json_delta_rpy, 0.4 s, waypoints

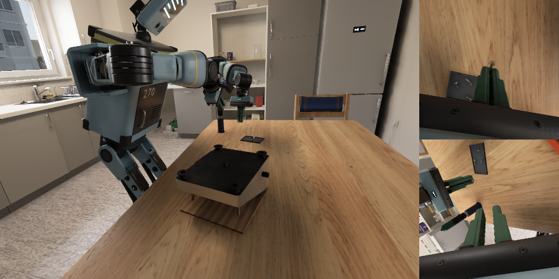R 444 -26 241, 11 65 -75, -13 -74 -66, 14. L 501 142 131, -5 -31 -95, -95 29 -5, 3. Base. Camera 652 -931 419, -27 90 -34, 96 27 -7

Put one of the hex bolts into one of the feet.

{"right": {"position": {"x": 0.1, "y": 0.0, "z": 0.1}}, "left": {"position": {"x": -27.9, "y": -77.5, "z": 60.8}, "rotation": {"roll": -14.3, "pitch": 5.3, "yaw": 3.5}, "grip": 0.00}, "base": {"forward": 0.0, "left": -0.1, "turn_left": 0.0}}
